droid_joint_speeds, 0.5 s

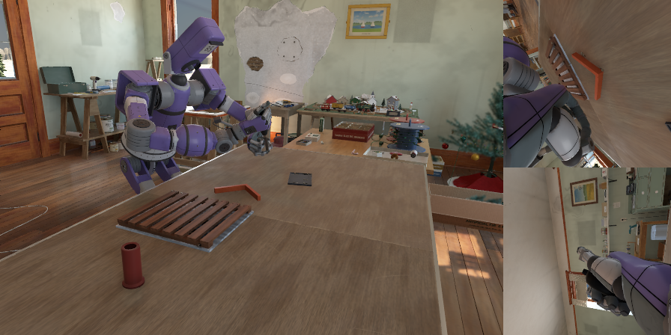R joints 101 35 -86 100 99 42 86, 593 32 1085, 2 75 66, 100 -2 -2, 0, tips 66 95 79, 21 34 77, 5 29 64, -11 29 62. L joints 77 41 -48 121 43 -53 -74, 584 57 895, 94 -5 -33, 18 91 36, 0, tips 17 -41 106, 19 -53 108, 7 -45 63, -10 -43 56. Torso joints 321. Base. Camera 1390 -1004 1237, -62 73 -29, 76 65 2

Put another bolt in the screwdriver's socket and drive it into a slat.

[0.00, 0.00, 0.00, 0.00, 0.00, 0.00, 0.00, 1.00, 0.000, 0.000, 0.000, 0.000, 0.000, 0.000, 0.000, 0.000, 0.000, 0.000, 0.000, 0.000, 0.00, 0.01, 0.00, 0.01, 0.03, 0.00, -0.01, 1.00, 0.000, 0.000, 0.000, 0.000, 0.000, 0.000, 0.000, 0.000, 0.000, 0.000, 0.000, 0.000, 0.000, 0.000, 0.000, 0.000]
